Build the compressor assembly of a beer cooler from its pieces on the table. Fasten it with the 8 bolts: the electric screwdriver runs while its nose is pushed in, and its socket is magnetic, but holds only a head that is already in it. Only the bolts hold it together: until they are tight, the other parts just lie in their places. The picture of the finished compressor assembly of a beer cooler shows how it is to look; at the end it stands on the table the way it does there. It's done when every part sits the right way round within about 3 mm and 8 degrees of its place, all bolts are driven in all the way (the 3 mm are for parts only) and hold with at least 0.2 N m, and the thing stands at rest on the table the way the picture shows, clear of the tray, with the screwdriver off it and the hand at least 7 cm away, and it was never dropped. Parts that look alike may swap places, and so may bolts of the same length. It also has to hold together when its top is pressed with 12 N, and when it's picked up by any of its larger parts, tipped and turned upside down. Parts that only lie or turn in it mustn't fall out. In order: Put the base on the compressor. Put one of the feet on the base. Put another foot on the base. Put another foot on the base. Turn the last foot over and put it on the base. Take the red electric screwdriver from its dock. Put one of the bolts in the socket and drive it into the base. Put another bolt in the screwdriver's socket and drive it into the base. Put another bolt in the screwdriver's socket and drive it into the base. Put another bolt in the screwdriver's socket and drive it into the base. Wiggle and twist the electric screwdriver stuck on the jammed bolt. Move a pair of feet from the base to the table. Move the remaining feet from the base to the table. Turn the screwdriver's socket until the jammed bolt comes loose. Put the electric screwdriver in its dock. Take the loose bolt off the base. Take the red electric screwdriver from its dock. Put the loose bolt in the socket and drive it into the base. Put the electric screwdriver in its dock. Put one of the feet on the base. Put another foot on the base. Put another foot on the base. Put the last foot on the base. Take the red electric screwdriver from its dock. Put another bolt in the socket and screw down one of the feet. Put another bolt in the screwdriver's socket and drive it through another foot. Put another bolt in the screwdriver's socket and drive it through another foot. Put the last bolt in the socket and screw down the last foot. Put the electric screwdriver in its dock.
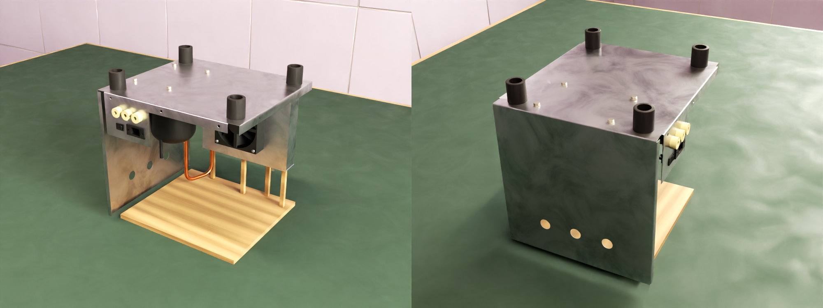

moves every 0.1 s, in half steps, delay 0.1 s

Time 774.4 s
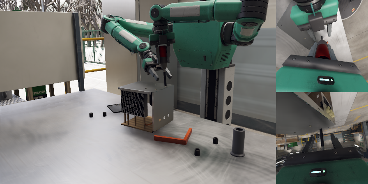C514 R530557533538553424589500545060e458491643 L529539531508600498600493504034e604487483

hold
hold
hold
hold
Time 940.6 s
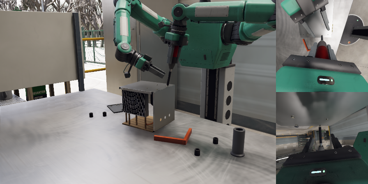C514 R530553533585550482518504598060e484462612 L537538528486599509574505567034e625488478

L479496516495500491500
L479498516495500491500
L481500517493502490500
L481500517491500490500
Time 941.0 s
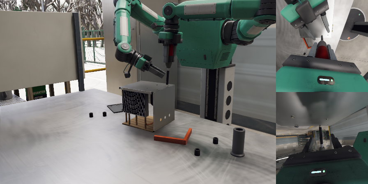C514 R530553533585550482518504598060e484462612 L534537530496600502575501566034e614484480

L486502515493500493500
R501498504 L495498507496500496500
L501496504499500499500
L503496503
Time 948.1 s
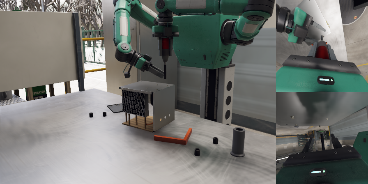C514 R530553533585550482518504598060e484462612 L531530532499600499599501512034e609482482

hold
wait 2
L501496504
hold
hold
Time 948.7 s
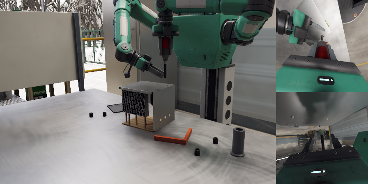C514 R530553533585550482518504598060e484462612 L531530532500600499599500512034e609482482

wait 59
L504498499500502500500
L509500489500504500500
L518502476500508500500
L530506462500514500500
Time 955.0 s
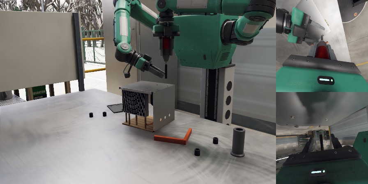C514 R529553533585550482518504598060e484462612 L533531529500600500600500508034e612483481

L543508446500518500500
L553508434499522499500
L558508427497524500500
L560510423499526501500
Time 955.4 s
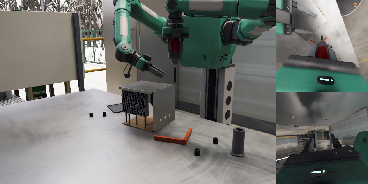C514 R530553533585550482518504598060e484462612 L543533515500600499600500492034e628488477

L560512420500526500500e585524493
L558512418500526500500
R500498503 L558512415499526499500
L557512414499526499500
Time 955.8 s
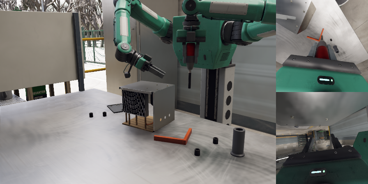C514 R530553533585550482518504598060e484462612 L556537497499600500596501473034e647493477

L557512417500526500500e568518507
L556512418500526500500
L557512420499526501500
L558514421497526500500
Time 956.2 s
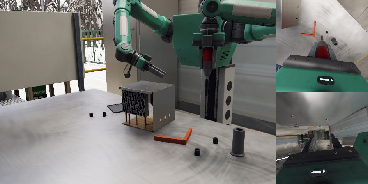C514 R530553533585550482518504598060e484462611 L568540478499600500589501455034e661498479

L558514421499526499500
L557516422500526500500
L554518428500524500500
L546522440497522500500
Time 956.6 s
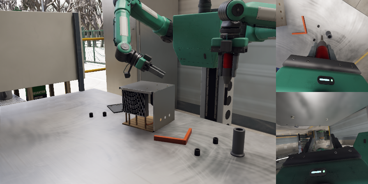C514 R530553533585550482518504598060e484462611 L581545461499600500579501439034e672501482

L535528452497516500500
L523532469500510500500
L515534484500506500500
L504532496
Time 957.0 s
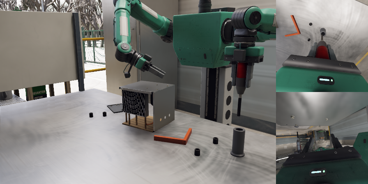C514 R530553533585550482518504598060e484462612 L587553452499600500573501432034e675503483

L501524501
L499512501
L500504503
hold
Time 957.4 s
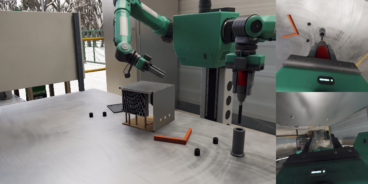C514 R530553533585550482518504598060e484462612 L587557452499600500573501432034e676504483

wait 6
L500496503
hold
hold
hold
hold
L501498504
L503506506
L503518506499502499500
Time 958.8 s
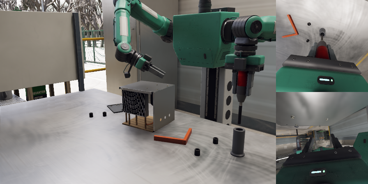C514 R530553533585550482518504598060e484462611 L587557452499600500573501432034e676505483

L503530503
L501542501
L503554503
L501560504
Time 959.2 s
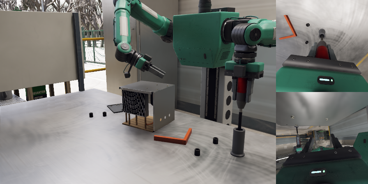C514 R530553533585550482518504598060e484462611 L587566452500600499572500431034e676507483

L501558504
L501552504
L501542504
L498530504
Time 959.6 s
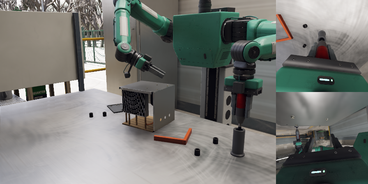C514 R530553533585550482518504598060e484462612 L587579453500600499572500431034e675510483

L498522504
L498514504
L501506504
L501502504
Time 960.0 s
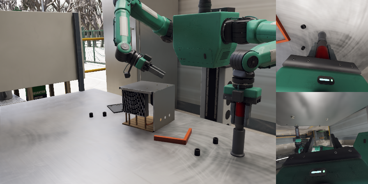C514 R530553533585550482518504598060e484462611 L587584453499600499572500431034e674511483

hold
hold
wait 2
L503500506501500499526
hold
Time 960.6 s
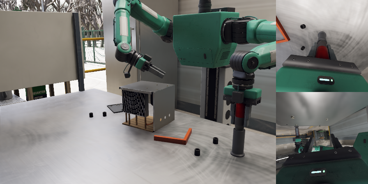C514 R530553533585550482518504598060e484462611 L587584452499600499572500431034e674511483

hold
hold
L500496503
L500490503
L501482501
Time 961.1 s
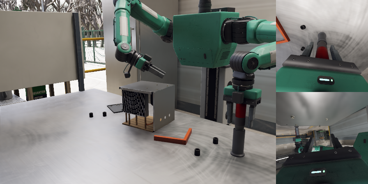C514 R530553533585550482518504598060e484462611 L587584453500600500572500431060e674511483

L501472501
L501460504
L500444503
L500432503e501480499
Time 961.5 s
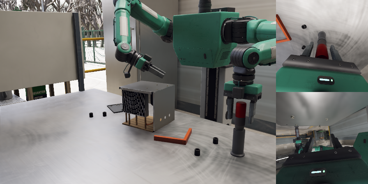C514 R530553533585550482518504598060e484462611 L587578453500600500572500431060e675509483

L501428504
L501426504
L500436503
L500446503
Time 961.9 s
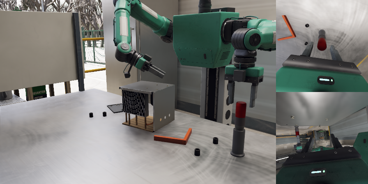C514 R530553533585550482518504598060e484462612 L587563453500600499572500431060e676505484

L500462503
L500476503
L500486503
L500492503
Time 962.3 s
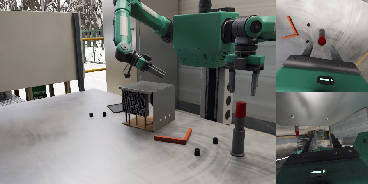C514 R530553533585550482518504598060e484462611 L587556453500600500572500431060e676504483

hold
hold
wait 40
R500490503 L500490503e497490500
R500476503e497482497 L500474503e497476500
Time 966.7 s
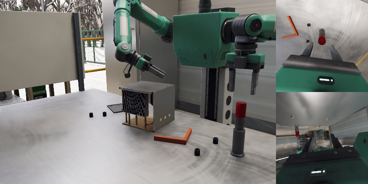C514 R530553533585550482518504598060e484461612 L587555453500600500572500431060e676504483

R501460504e497466497 L500458503e496460498
R501450504e499456496 L501450504e496450498
R500448503e500454494 L501448504e496450498
R500454503e500458494 L500452503e496454498
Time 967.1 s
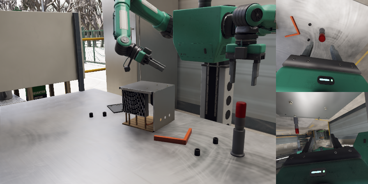C514 R530541533585550482518504598060e484452612 L587544453500600500572500431060e676494484

R500466503 L501466501
L500484503e496486498
L500494503
hold
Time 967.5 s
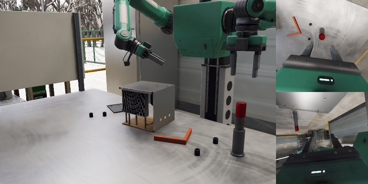C514 R530539533585550482518504598060e484448612 L587541453500600500572500431060e676490483

hold
hold
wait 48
L498496504500498500500
L495496507
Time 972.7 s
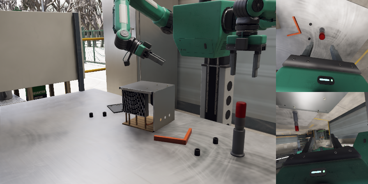C514 R530539533585550482518504598060e484448612 L587541453500600500573500431060e676490483

L494498508503498500500
L495500510504496499500
L492500512504494499500
L486500518507494499500
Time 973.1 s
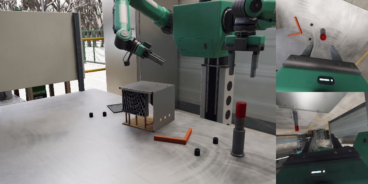C514 R530539533585550482518504598060e484448612 L586542455500600502575501433060e674490483

R501498501501504499500 L485500519509492498500
R501498501503508497500 L485502519509492498500
R501498501506514497500 L482504524510490499500
R503498500509518495500 L479504527511490498500
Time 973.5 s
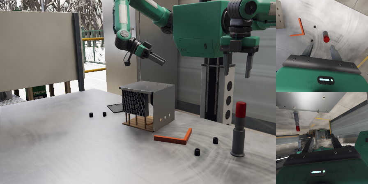C514 R530539532584549478524501597060e483447613 L582543458501600509579505439060e671490481

R503500500513524494500 L479502527513488496500
R501502499516530494500 L476502527513488496500
R501500499517532492500 L474502528511488498500
R503500497516532491500 L476500530513488499460
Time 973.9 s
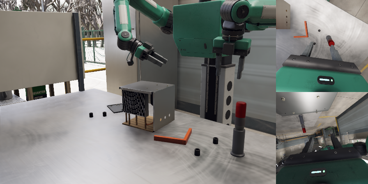C514 R530539531581548466544489589060e482446616 L577544464502598519584508446060e665491480

R503500497516532491500e479508519 L476498530514488498460
R502502496517532492500 L476500527513488496460
R500502497517532492500 L474502528513488496470
R501502499517532492500e486504515 L474504528514488498500
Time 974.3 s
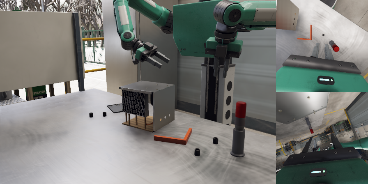C514 R531540530574548454562475574060e479446620 L571544469502596529589512455019e660491478

R501502499516532491500e477516523 L476502527513488499500
R500502497516532491500e479516522 L474502528511488498500
R500502500517532492500 L473502530513486496500
R501500499517532492500 L474502528514486498500
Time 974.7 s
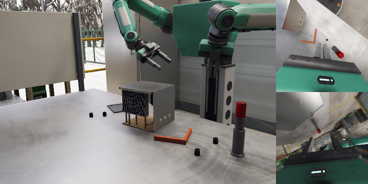C514 R531541529565551443576462553060e475448625 L566545475501592539593514466008e656492477

R501502499516532494500 L476502527514488498500
R501502499517532492462 L476500527513488496500
R500502500516532491500 L473500530513488496500
R500504500516532491500 L474502528514488498500
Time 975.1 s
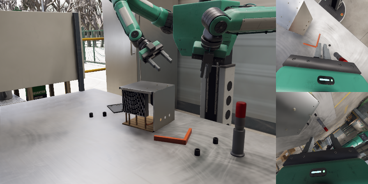C514 R531541528553555436583452528036e471451628 L560546480499588548596515476008e652494477

R499504501516532491500 L474502528514488498500
R501502501517530492500 L474500528513488496500
R501504501517530492500 L474500528513486496500
R501504501516532494500 L474502528514486498500
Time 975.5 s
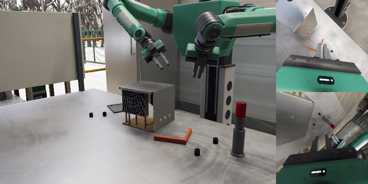C514 R531543527541561432584445501022e464463633 L554547486496582557598514487008e648496476

R500504503515532492500 L473502530514488498500
R499504501516532491500 L473502530511488498500
R501504501517532492500 L477502528511488498500e483504499
R504504502517532492500 L479502527514488498500
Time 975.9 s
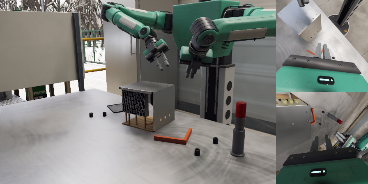C514 R530544527528568432577442474022e461474634 L549548492492576564599513497008e645498476

R503504503517532492500 L476500527514486498500
R500506503516534491500 L472502528514486498500
R500504503516534491500e510500475 L472500528514488498500
R501504504517532492500 L475502525513488496500
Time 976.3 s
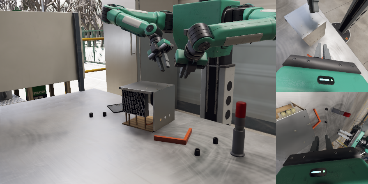C514 R531545527516575436564442449022e462476629 L543548497486569571599511508008e642500476

R501504504517532492500 L475500525513486496500
R503504506517532492500 L475500526514486498500
R501502504517532492500 L473500527513488499500
R501502504517532492500 L473500527511488498500
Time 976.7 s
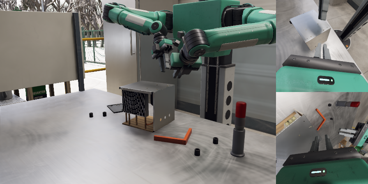C514 R531546528506582443546447428022e465475623 L537549502481562576598508518008e639503476

R501504504517532492500 L473500527513488496500
R503504506517532492500 L476502527513488496500
R503502506516532491500e517492474 L479506524510490499500
R503502506515532492500 L480506523508492500500
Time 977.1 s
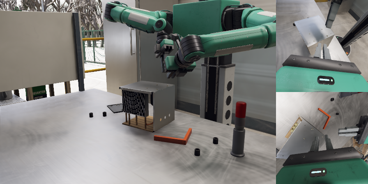C514 R531547528499589454523455413022e469474618 L532550507475556579596504527008e637506476

R503502506517530492500 L482506524509492498500
R503504506517530492500 L482506524509492498500
R503502506517532492500 L485510522
R504502504517532492500 L489512521503496500500
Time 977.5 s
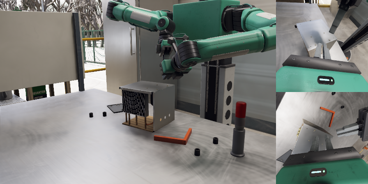C514 R531548529495594467499467406022e472473612 L528552511472551581595501532008e635508477

R504502504517532492500 L490512522
R505502506517532492500 L490512519503498500500
R504502507516532491500 L493512519
R504502507516532491500 L493514519
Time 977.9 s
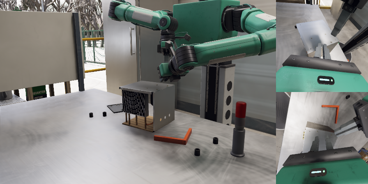C514 R532549529495598481474480406022e475474608 L526555515471550582594500533008e634510477

R504502507517532492500 L495514518
R507502507517530492500 L496514517
R508508506516528494500 L496512514
R504514504513526494500 L496510514
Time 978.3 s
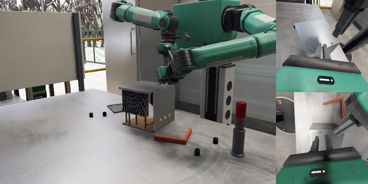C514 R534550530497600494452494412022e478476604 L525558518471550582594500533008e632512478

R504522504509520495500 L496510514
R501526504506512497500 L497508511
R501530504504508499500 L498504510
R501530504 L498504507
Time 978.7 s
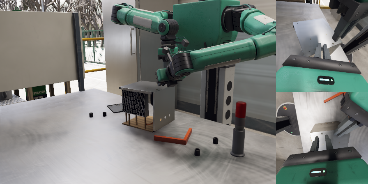C514 R534556530500600500443500418022e479480602 L524561520471550582594500533008e631513478

R501522504 L500502506
R500512503 L500502506
R500504503
hold
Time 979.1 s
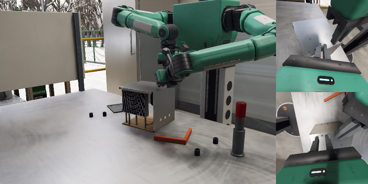C514 R534560531500600500442500418022e479482602 L524561520471550582594500533008e631514478

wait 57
L500500503
L498504504
L498506504499498499500
L498506504
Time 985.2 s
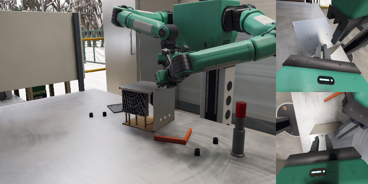C514 R534560531500600500442500418022e479482602 L524562520471550581594500534008e631514478

L500504503
L503504503
L503502503
L503502503
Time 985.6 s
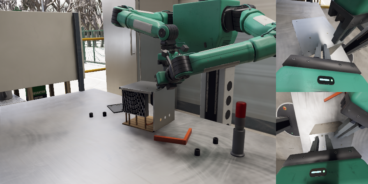C514 R534560531500600500442500418022e479482602 L524564520471550581594500534008e631514478

L500502503
L500498503
hold
hold
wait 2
